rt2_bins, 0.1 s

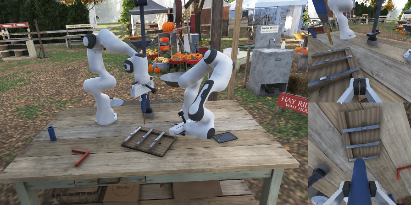R 371 -12 312, 1 -2 -100, 81 -58 1, 32. L 424 196 125, -75 -63 -19, -65 76 0, 2. Camera 1645 70 798, -93 -1 -38, 1 100 -5

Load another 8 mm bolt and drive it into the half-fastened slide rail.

0 132 146 133 128 128 128 255 128 128 128 128 128 128 254
